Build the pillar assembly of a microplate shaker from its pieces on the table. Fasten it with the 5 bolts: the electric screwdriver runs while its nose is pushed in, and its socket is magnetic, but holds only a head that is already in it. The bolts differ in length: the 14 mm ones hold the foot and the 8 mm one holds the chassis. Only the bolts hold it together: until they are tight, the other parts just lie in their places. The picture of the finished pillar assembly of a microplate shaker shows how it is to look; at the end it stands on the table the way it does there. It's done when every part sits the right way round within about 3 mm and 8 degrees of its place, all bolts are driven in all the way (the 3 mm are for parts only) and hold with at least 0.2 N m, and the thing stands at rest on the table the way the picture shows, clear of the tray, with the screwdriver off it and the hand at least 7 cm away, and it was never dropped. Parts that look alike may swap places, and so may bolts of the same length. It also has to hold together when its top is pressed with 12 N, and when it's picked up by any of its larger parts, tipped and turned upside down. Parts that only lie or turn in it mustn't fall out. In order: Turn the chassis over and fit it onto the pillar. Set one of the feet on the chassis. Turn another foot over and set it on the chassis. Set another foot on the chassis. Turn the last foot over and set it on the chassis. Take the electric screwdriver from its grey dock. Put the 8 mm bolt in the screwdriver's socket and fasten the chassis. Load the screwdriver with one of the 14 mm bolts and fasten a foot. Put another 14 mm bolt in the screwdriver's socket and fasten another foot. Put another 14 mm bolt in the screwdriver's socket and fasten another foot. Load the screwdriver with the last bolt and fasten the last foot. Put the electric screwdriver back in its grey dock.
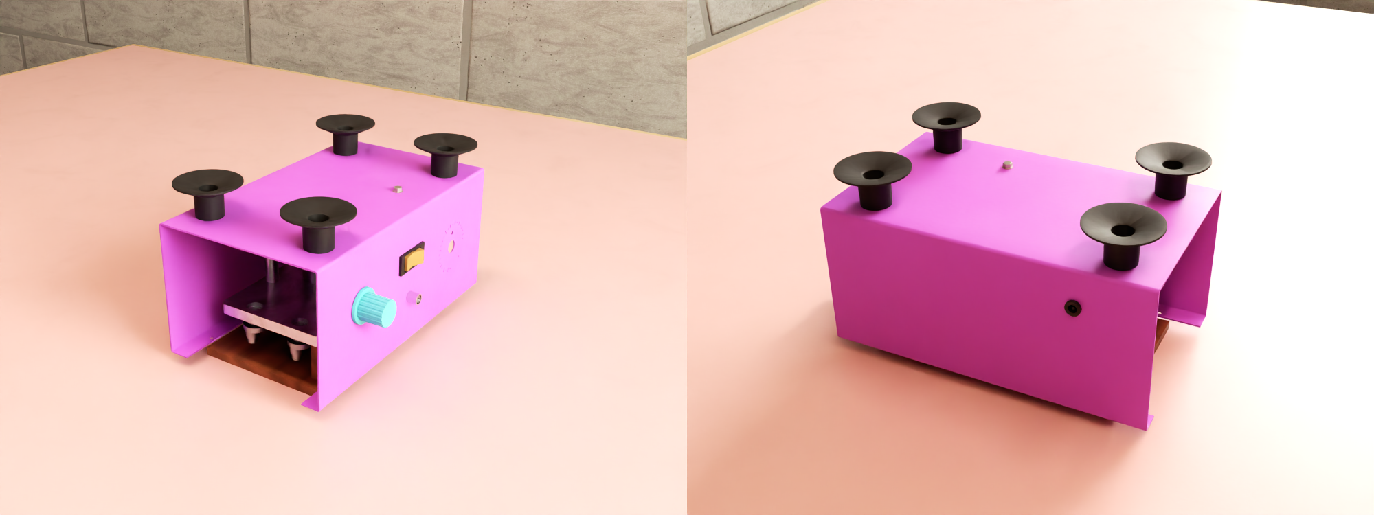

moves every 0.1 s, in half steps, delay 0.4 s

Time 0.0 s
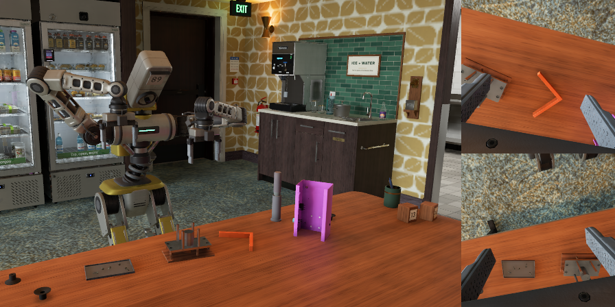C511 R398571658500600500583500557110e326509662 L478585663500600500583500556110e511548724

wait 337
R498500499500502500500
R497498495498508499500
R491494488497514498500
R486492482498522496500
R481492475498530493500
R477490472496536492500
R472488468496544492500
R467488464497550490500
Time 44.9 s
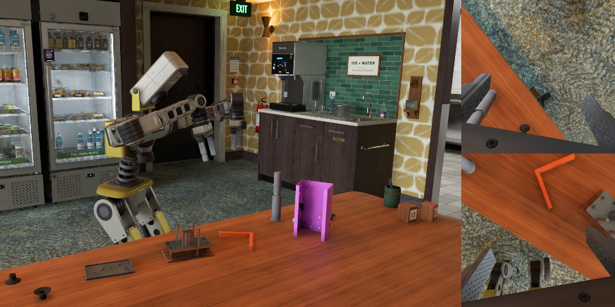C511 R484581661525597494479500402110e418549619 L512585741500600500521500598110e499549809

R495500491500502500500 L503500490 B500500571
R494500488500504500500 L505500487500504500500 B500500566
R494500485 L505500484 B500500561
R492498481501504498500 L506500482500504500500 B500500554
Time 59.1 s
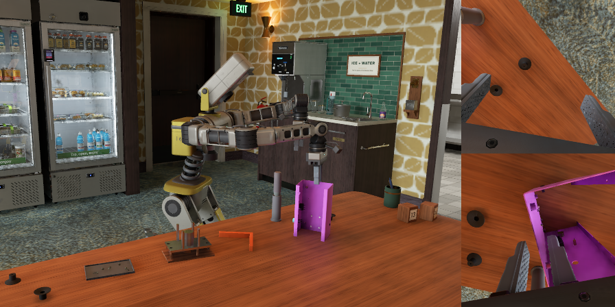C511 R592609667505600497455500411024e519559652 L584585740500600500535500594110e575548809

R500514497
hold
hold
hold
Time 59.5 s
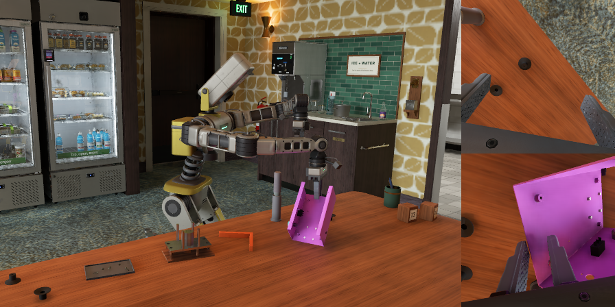C511 R592623667505600497455500411024e520566652 L584585740500600500535500594110e575548809

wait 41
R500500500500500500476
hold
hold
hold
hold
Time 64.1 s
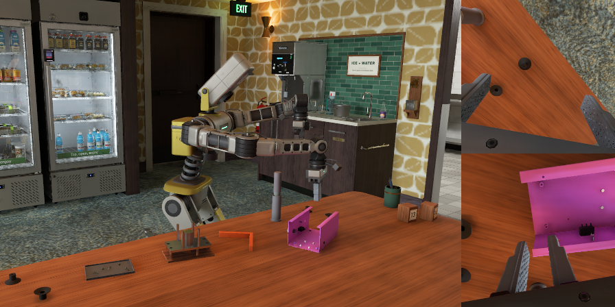C511 R592624666505600497455500411024e520567652 L584585740500600500535500594110e575548809

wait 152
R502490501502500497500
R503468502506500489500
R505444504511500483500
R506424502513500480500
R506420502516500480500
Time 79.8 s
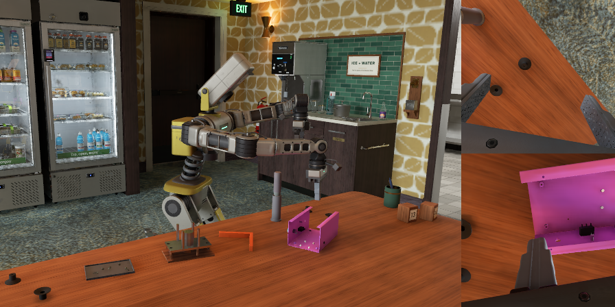C511 R592624666505600497455500411000e520567652 L584585740500600500535500594110e575548809

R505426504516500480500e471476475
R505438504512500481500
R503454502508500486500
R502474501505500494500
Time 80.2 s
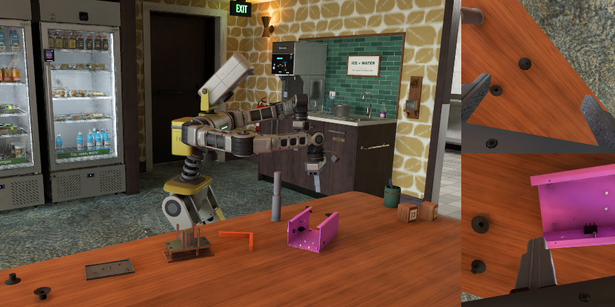C511 R593613667516599504455511411000e515564647 L584585740500600500535500594110e575548809

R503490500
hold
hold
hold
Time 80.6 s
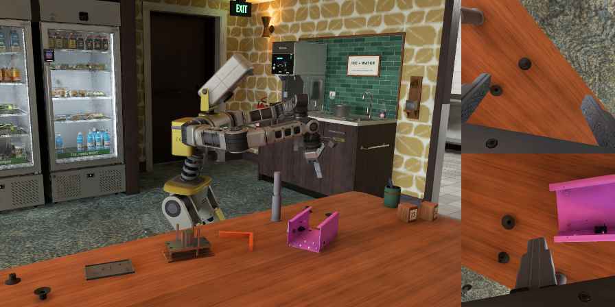C511 R594599668529595513458525413000e510560643 L584585740500600500535500594110e575549809

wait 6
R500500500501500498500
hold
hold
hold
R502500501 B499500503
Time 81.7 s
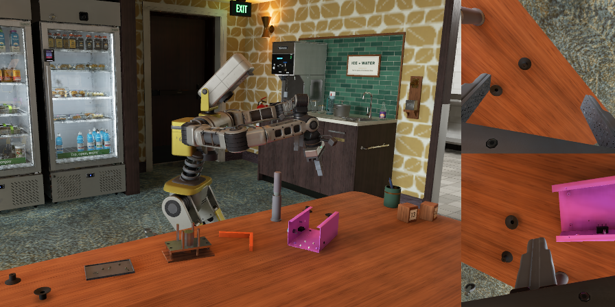C511 R595598667530595513458526413000e510560643 L584585740500600500535500594110e575548809

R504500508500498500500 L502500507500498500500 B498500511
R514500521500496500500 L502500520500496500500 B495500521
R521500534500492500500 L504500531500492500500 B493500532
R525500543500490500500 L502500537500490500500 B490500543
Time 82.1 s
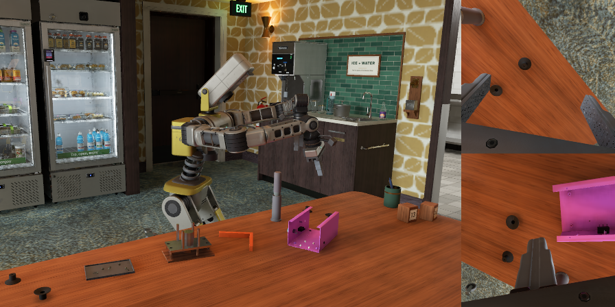C511 R595598668530594514458526413000e510560642 L584585740500600500534500594110e575548809

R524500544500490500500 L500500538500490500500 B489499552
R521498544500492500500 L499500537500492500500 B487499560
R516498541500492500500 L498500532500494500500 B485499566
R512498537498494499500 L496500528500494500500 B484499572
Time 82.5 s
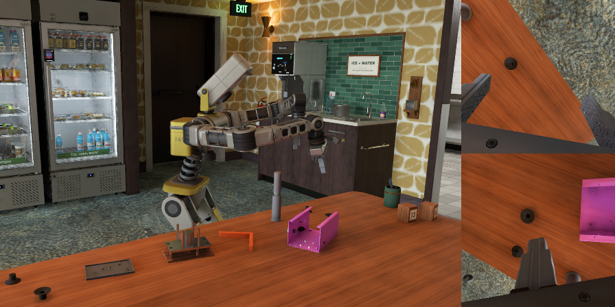C511 R602598683528594517468526409000e517560648 L583585754500600500523500597110e570549819

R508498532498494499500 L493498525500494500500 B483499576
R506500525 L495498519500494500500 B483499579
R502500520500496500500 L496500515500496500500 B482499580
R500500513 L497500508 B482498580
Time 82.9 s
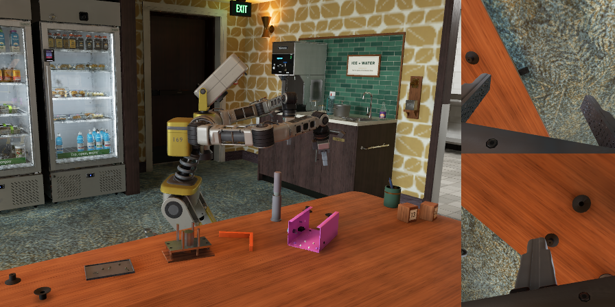C511 R611598719523594524492526404000e535559667 L575585783500600500499500600110e550550843

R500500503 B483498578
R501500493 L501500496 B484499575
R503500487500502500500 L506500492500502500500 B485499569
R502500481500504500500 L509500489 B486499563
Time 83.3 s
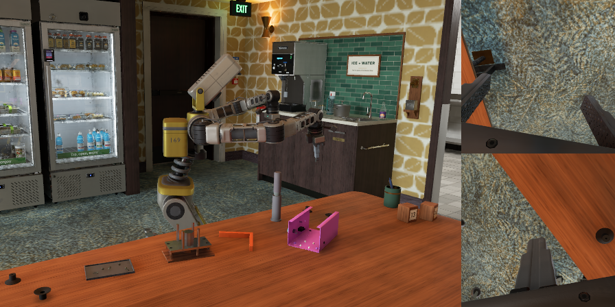C511 R609598760516595529518526405000e549559691 L557585813500600500472500596110e518550864

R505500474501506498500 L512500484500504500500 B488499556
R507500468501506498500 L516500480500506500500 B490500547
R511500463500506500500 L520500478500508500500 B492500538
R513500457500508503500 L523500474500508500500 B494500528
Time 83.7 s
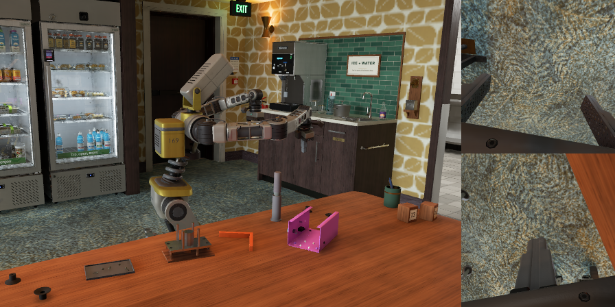C511 R598598790509595531537526411000e555559712 L537585831500600500453500588110e486550874

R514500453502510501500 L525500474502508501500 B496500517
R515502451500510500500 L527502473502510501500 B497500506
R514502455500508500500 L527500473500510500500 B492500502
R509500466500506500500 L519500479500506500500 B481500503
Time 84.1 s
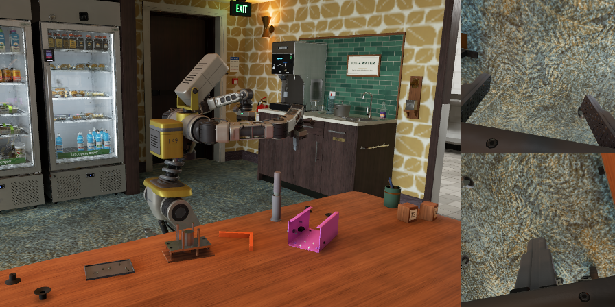C511 R592598801507594532545526414000e557559719 L527585836500600500445500584110e469550873

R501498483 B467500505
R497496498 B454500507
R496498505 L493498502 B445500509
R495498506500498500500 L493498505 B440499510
